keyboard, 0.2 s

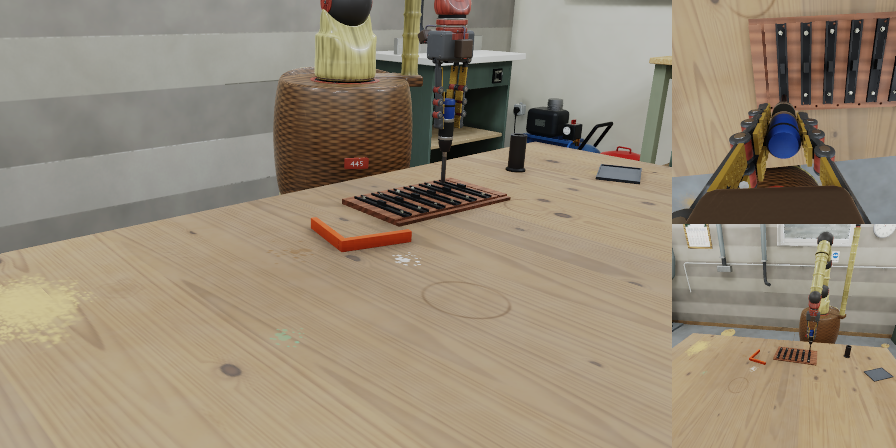R 239 234 1412, 1 100 -1, -80 0 -59, 31. Base. Camera 389, 0 32 95, 100 -2 0

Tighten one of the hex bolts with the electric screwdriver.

> x31
